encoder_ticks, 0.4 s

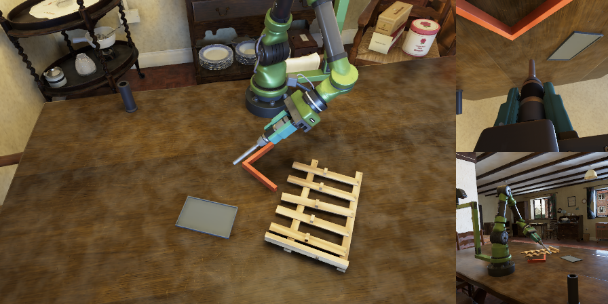R joints -15 11 4 128 -76 81 -64, 309 -66 915, 6 -75 -66, 100 5 2, 29. Camera 884 -242 1508, -66 6 -74, 14 99 -4
1879,2177,2089,3502,1187,2965,1321,29

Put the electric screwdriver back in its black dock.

1976,2133,2020,3469,1276,2963,1249,0
